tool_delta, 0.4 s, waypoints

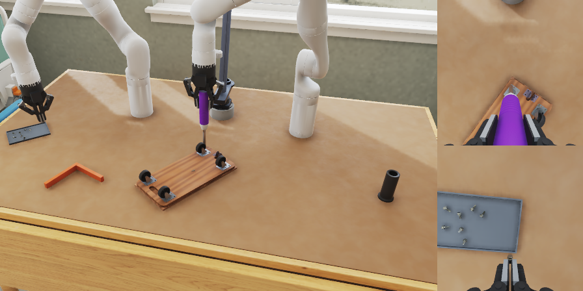R -661 785 1306, 4 100 0, 82 -3 58, 2. L -46 659 1190, -2 100 0, 98 2 -22, 36. Camera 868, 0 57 82, 100 0 0

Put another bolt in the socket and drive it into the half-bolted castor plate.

R442533480491493444498 L500500499500500500490
